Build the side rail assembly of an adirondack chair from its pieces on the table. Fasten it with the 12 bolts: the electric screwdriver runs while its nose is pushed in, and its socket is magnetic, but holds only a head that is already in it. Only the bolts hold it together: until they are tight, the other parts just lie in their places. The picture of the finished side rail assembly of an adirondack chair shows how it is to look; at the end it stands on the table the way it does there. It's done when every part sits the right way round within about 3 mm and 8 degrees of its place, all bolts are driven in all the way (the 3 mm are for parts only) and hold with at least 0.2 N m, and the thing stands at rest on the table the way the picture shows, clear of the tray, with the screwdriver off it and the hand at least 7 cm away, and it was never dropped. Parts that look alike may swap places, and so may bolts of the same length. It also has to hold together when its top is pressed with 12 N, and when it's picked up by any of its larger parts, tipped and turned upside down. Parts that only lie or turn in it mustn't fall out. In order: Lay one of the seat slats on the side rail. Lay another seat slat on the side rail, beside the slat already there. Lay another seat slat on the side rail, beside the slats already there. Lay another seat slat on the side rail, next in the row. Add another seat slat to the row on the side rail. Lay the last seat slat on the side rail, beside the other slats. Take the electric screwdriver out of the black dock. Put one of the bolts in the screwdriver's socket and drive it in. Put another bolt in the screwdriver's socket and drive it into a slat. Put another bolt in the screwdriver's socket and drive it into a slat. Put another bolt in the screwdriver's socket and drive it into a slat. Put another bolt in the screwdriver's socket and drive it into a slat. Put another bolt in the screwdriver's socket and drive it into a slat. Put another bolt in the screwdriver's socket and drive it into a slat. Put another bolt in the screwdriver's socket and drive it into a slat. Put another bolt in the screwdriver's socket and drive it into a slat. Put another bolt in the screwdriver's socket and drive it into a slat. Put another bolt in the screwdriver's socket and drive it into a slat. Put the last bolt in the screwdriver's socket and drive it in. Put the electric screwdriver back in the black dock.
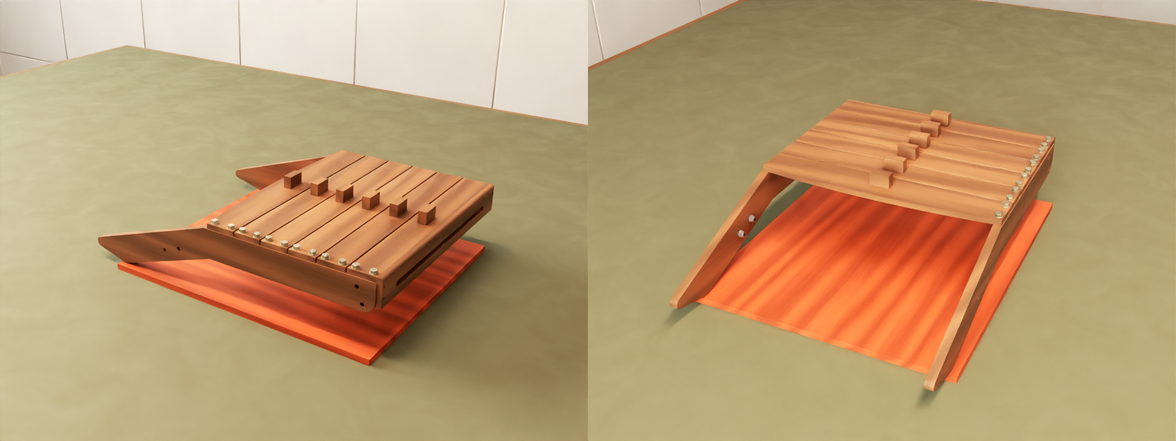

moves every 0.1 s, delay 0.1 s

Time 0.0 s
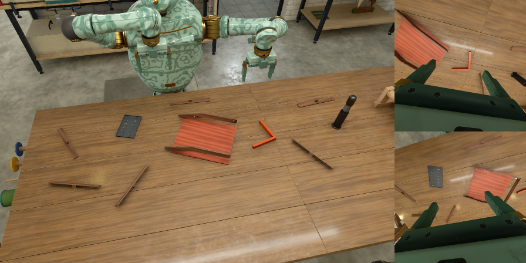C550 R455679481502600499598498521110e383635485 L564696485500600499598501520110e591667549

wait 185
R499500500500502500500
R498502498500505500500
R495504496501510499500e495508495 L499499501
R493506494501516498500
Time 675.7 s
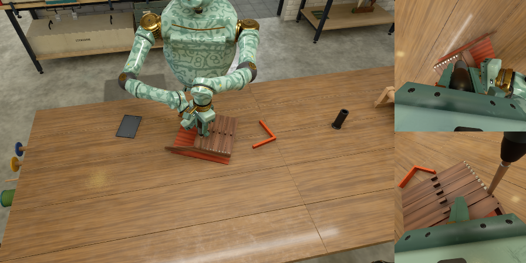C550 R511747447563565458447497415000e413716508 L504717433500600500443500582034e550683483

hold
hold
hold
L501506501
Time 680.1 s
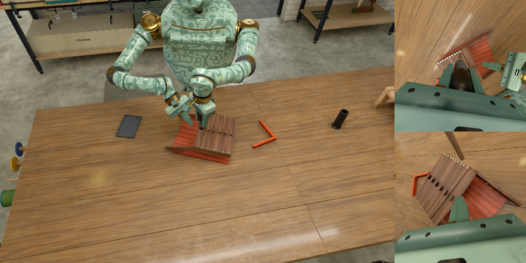C550 R489739457553577465422529445000e399711513 L504707433501600501443500582034e547675483

R454501523525529499500
R453501522525531500500
R453502522524532501500
R454502522522533501500
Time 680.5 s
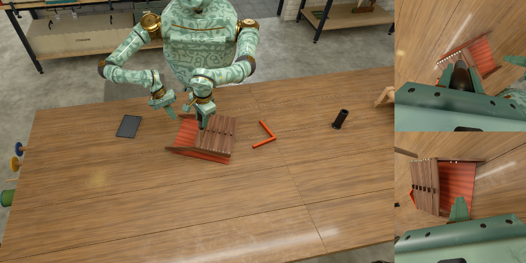C550 R469739468541587474409542499000e388708521 L504707433501600501443500582034e548675483

R454502523521534502500
R455502523520534503500
R454503522518535504500
R454508522517537505506
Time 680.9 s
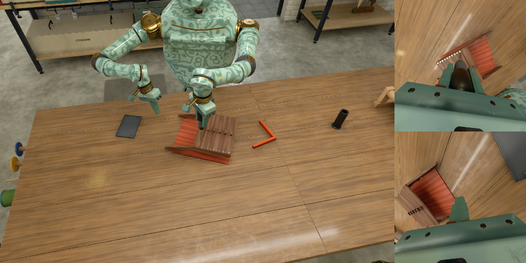C550 R448740478528595484423532556000e379705530 L504707433501600501443500582034e548675483

R456515523516538506500
R459521522514538507506
R462524519512537507500
R467525517510534507504
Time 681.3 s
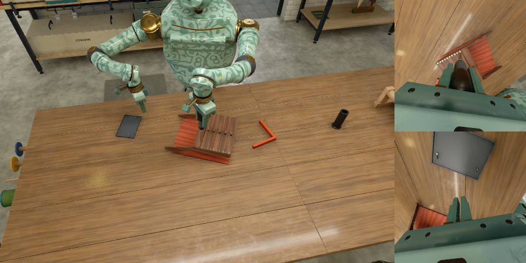C550 R430748487514599493466511593005e372703540 L504707433501600501443500582034e548675483

R473522515508529507500
R480517511505522506500
R487512508503514505500
R492507505502508503500
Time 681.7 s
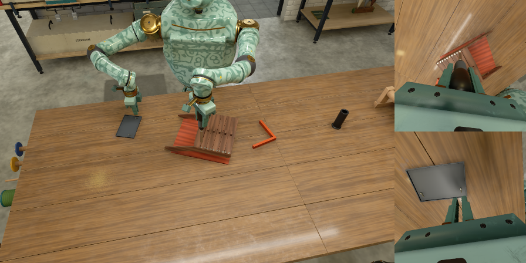C550 R419757493504600500505500600009e370704546 L504707433501600501443500582034e548675483

R497502502
hold
hold
hold
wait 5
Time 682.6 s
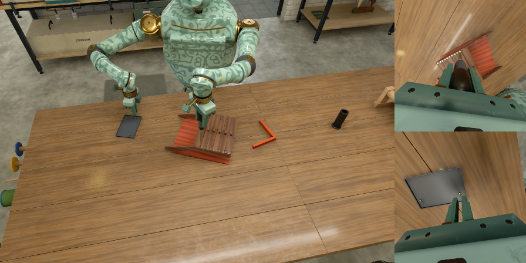C550 R418758494502600501509498600009e369704547 L504707433501600501443500582034e547675483

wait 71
R500503500
R500510500500501500500
R500515501
R499515501
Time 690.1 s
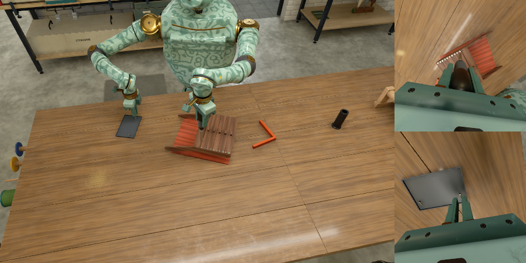C550 R418761494502600502510498599009e370705547 L504707433501600501443500582034e548675483

R499513501499500501500
R500510501
R501506500
R501503501
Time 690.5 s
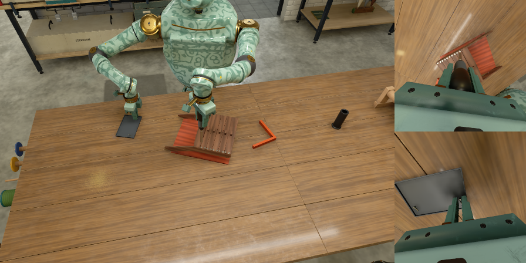C550 R418766494501600501510499599009e370707548 L504707433501600501443500582034e548675483

hold
R500501501500500499497
hold
R500501500
hold
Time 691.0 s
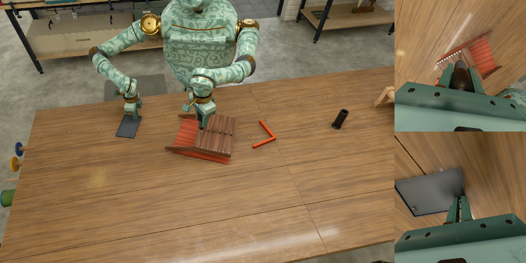C550 R418767494502600501510499599006e370708548 L504707434501600501443500582034e547675483

R500500500
R498498498
R496496497
R494497496
R494499496
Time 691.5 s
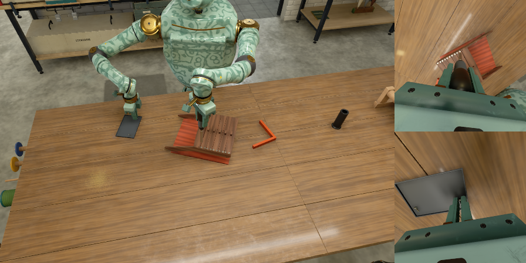C550 R417766493502600501510499599006e370707548 L504707433501600501443500582034e548675483

R495502496
R497503498
R499502500
R500501501500500501504
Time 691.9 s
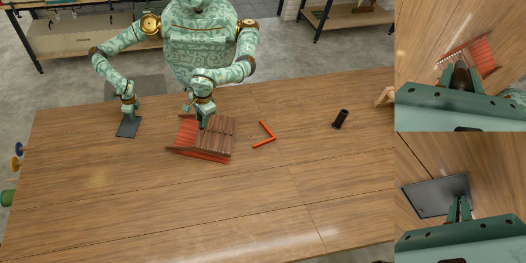C550 R415767491502600501510499599006e370707548 L504707433501600501443500582034e548675483

hold
R500499500
R500494501
R502490501
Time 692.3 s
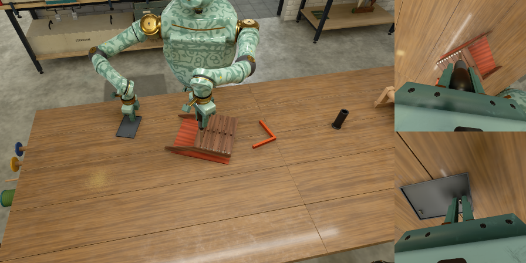C550 R414767491501600501510499599010e370707548 L504707433501600501443500582034e548675483

R504487500
R505485500
R505485500
R505487500
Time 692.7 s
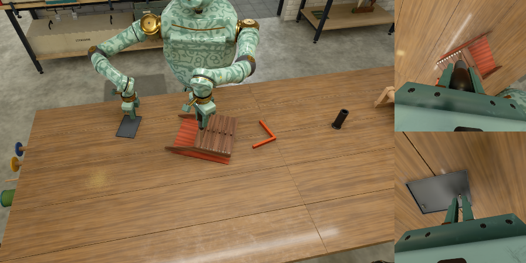C550 R416762491501600501510499599010e370706547 L504707433501600501443500582034e547675483

hold
hold
hold
hold
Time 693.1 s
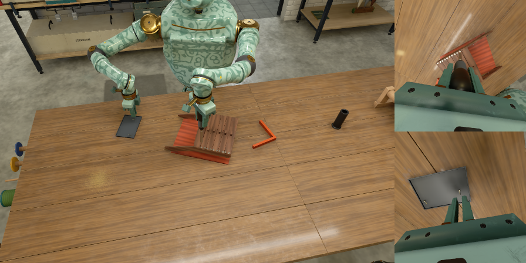C550 R417759491501600501510499599010e370705546 L504707433501600501443500582034e547675483

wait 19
R501500501
R501508501500501499500
R502516500500503499500
R501516500500503500500
R500512500
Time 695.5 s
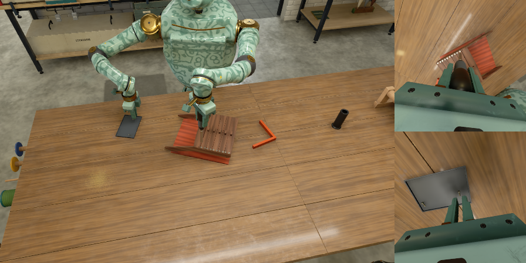C550 R417762491502600501512499599010e371707546 L504707433501600501443500582034e548675483

R500509500
R500508501500501500500
hold
hold
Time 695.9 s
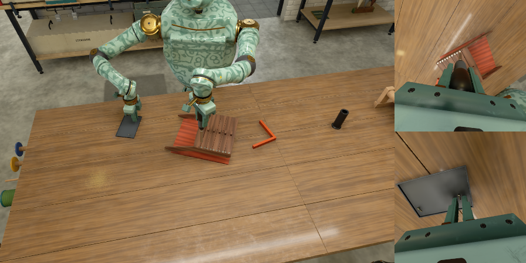C550 R417767491502600501514498599010e372709546 L504707433501600501443500582034e548675483

hold
hold
R500500500499500500497
hold
R500500501500500500497
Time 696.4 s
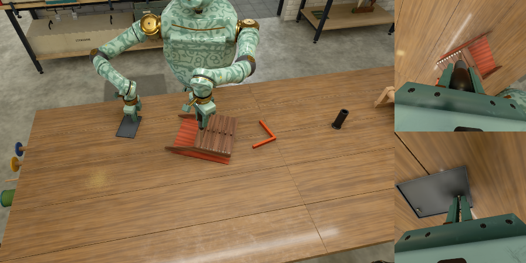C550 R417768491502600501514499599004e371709547 L504707433501600501443500582034e547675483

hold
hold
hold
hold
R501500501500500500508
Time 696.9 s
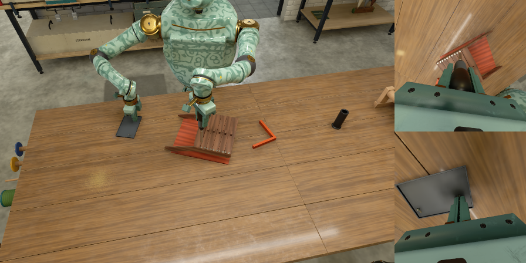C550 R417768491502600501514499599001e371709547 L504707433501600501443500582034e548675483

hold
hold
hold
R500500501500500500508
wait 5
R500495501500499500500
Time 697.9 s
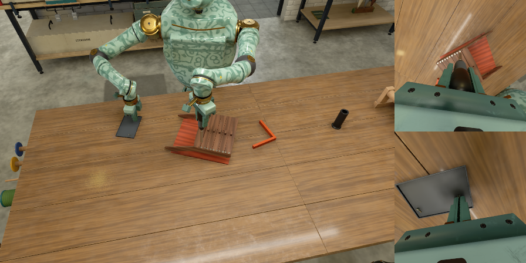C550 R417768491502600501514499599002e372709546 L504707433501600501443500582034e548675483

R501486501500497499500
R504482500500489495500
R507485499499477489500
R509490499498468486500
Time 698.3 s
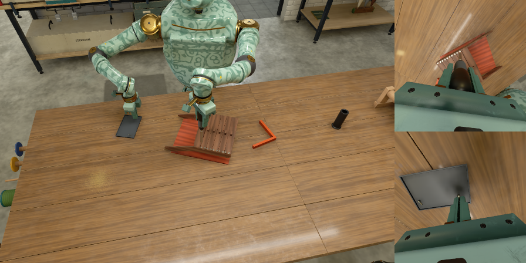C550 R419762491507600501501499600002e371707547 L504707433501600501443500582034e547675483

R511494499496465484500
R512496499493465483500
R512496500491465483500
R511495500489465483500
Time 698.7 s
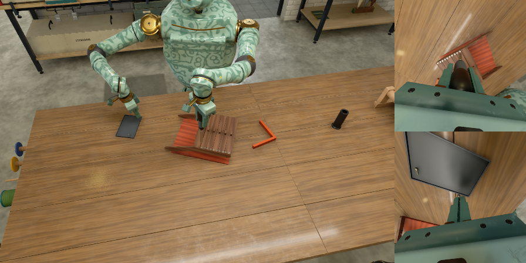C550 R423760490530595504451512586002e369705550 L504707433501600501443500582034e548675483

R511495500487466482500
R511495499484467482500 L498498504500499500500
R511495499482468482500 L493499510500496500500
R511495500481470482500 L487499517500492500500
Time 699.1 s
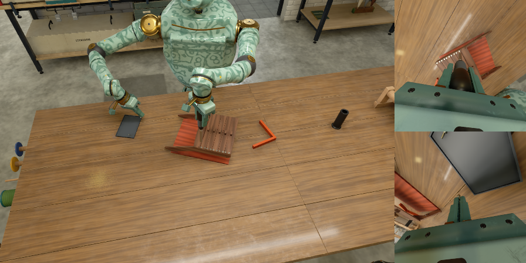C550 R428758489551586506422544545002e368705552 L503707435501600501442500581034e548675483

R511495500479471482500 L480498525500488500500
R511495499476472482500 L476498531500484500500
R511494499475474482500 L473498536501482500500
R510494500474475482500 L471498537501482500500
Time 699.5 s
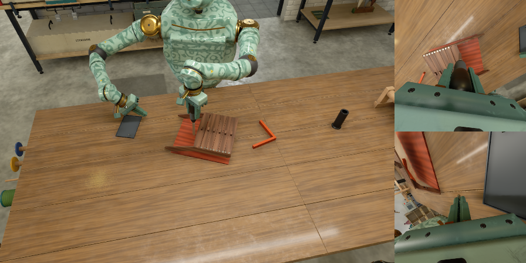C550 R433756489570571506430571492002e369708553 L494707446501600500426500568034e550675483

R510494500472477482500 L469497537500482500500
R511493499470479481500 L468497537500481500500
R511494499469481481500 L469498537501481500500
R511494499468483482500 L471499537501481501500
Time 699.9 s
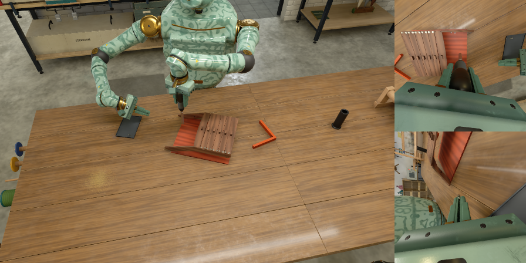C550 R438753488586551506462571440002e371713554 L480707463501600501410501544034e546670484

R512494500467485482500 L471499536500482501500
R514493500466487481500 L471498537500482500500
R514493500466489481500 L470497537500482500500
R517494500467492482500 L471497535500482500500
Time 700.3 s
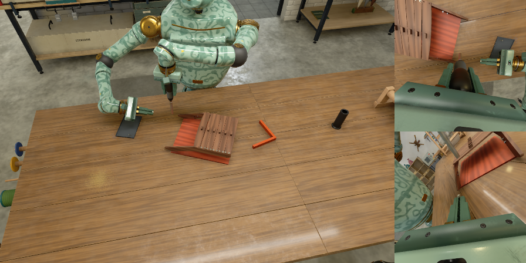C550 R444750487596529506495536407002e375720553 L466707479501600501401500517034e538665487

R522495501470495484500 L474498533500483500500
R524497502479497489500 L479501527500487500500
R523500503490498495500 L487507516500492500500
R517501502 L494507507500496501500
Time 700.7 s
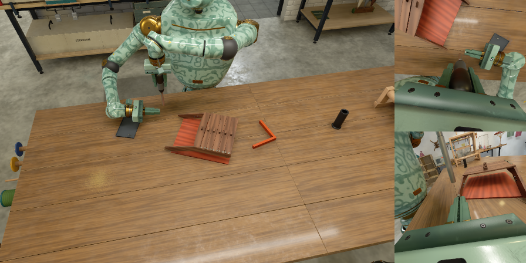C550 R453748487599511506506499400002e381728553 L455707491501600501400501495034e528660492

L498503503
hold
R500499501
hold
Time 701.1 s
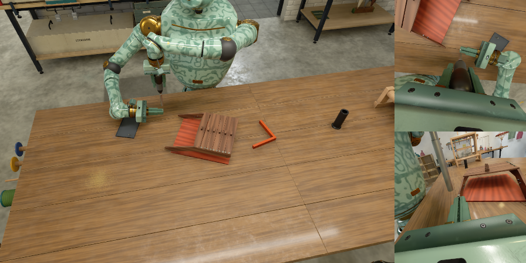C550 R456749488599511506506498400002e382730553 L454709492500600501400500492034e527661493

L501499500
hold
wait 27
L500499500
L501502496
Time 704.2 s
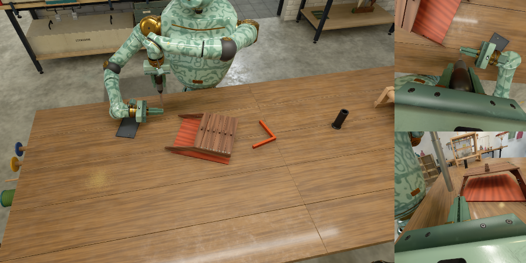C550 R456749488599511506506498400002e382730553 L454709492500600501400500492034e527661492

L502505493
L502507493
L501507496
L500505499
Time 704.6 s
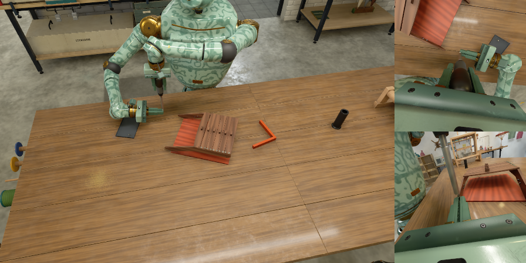C550 R456749488599511506506498400002e382730553 L454712489500600502400500492034e527663492

L500504501
L500505501
L500506501
R500497500500500499508 L500506500
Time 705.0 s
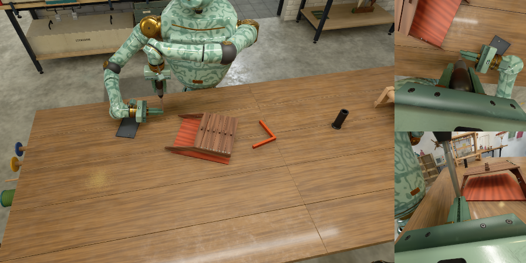C550 R456749488599512506506498400002e382730553 L454714489500600501400500492034e527665491

L500506500
hold
L500502501
R501497501 L500498501
